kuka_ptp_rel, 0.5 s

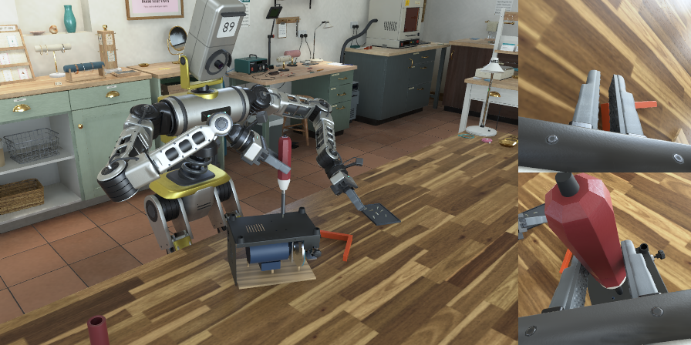R joints 69 44 -54 121 -111 63 20, 470 -44 1081, 51 65 -57, 79 -61 0, 33. L joints 33 74 -63 118 6 -36 -71, 487 298 854, 82 -12 -56, 20 -85 49, 11. Torso joints 392. Base. Camera 1279 -859 1531, -69 62 -38, 67 75 0

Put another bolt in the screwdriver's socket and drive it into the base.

R: PTP_REL {A1 -1.11, A2 0.73, A3 -0.25, A4 0.59, A5 -0.89, A6 -0.81, A7 0.06}
R: GRIP(23.6)
L: PTP_REL {A1 8.18, A2 -0.47, A3 1.52, A4 -7.83, A5 34.21, A6 -17.34, A7 -3.42}
